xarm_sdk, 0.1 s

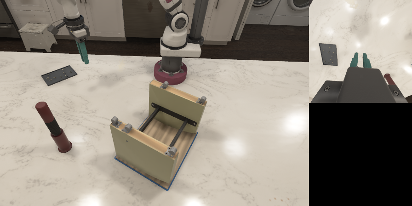R 124 -376 159, 0 2 -100, 76 65 1, 14. Camera 796 -96 610, -69 2 -72, -1 100 4
arm.set_servo_cartesian([124.0, -376.2, 159.2, 179.3, -0.6, 130.7])
arm.set_gripper_position(149)

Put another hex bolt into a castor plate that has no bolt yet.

arm.set_servo_cartesian([99.6, -420.8, 140.2, 180.3, -0.1, 118.7])
